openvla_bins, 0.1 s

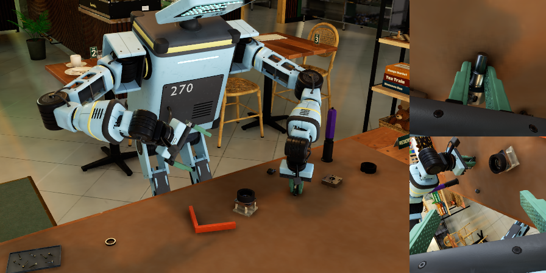R -23 44 1397, 72 36 59, -48 88 4, 110. L 333 191 1672, 12 75 65, -93 -14 33, 20. Camera 870, -1 -91 -40

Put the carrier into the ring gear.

127 128 129 130 128 128 255 128 128 128 128 128 128 0
